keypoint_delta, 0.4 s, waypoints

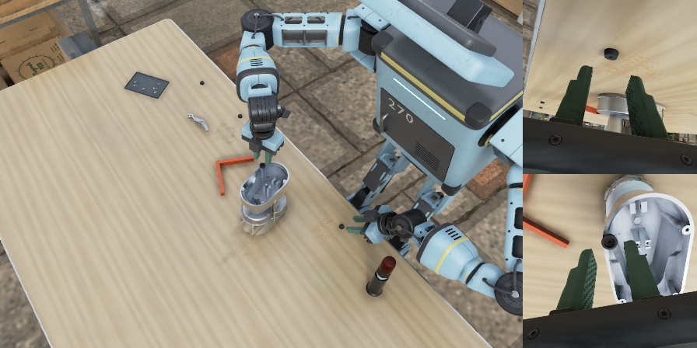R 7 1100 795, 1 100 -1, 83 -1 -55, 28. L 290 1273 667, -56 74 37, -55 0 -83, 34. Base. Camera 1327, 0 83 56, 100 0 0

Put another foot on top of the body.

R499491500500500500500500500 L500500500
